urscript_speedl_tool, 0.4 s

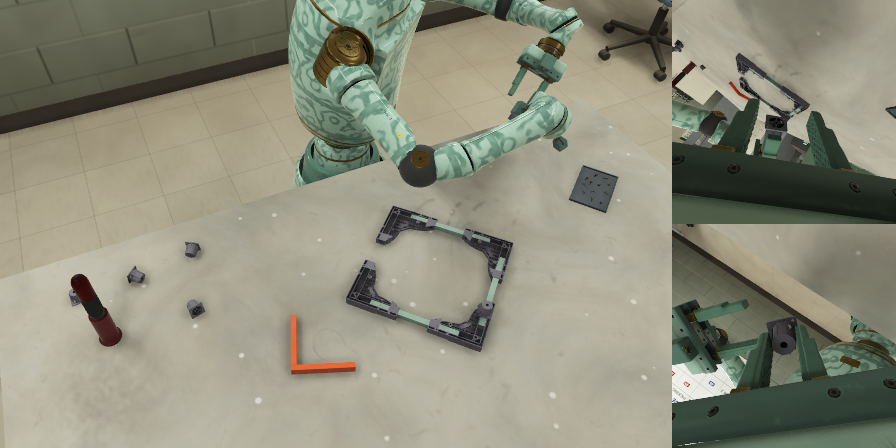R 457 891 1138, 2 61 79, -54 67 -50, 26. L 485 897 1227, -49 63 -60, 87 40 -29, 52. Base. Camera 1086, 0 75 66, 100 0 0

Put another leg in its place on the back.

speedl(in_tool([0.010, 0.169, -0.137, -0.25, 0.23, 0.53]), a=5) # right
rq_move(218) # right
speedl(in_tool([0.055, 0.031, -0.055, -0.29, 0.57, 0.21]), a=5) # left
rq_move(134) # left
set_base([0.000, 0.000, 0.000])
